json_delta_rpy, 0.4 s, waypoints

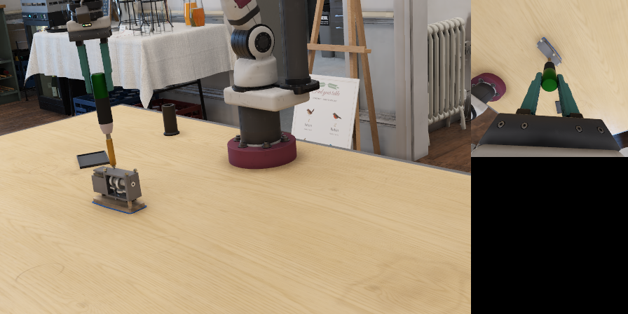R 391 -52 259, -1 1 -100, 77 -64 -2, 30. Camera 1064 1154 505, -62 -73 -30, -74 66 -9

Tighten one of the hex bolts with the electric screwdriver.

{"arm": {"position": {"x": -0.1, "y": -0.1, "z": 0.9}, "rotation": {"roll": 0.0, "pitch": -0.1, "yaw": 0.0}, "grip": 0.00}}
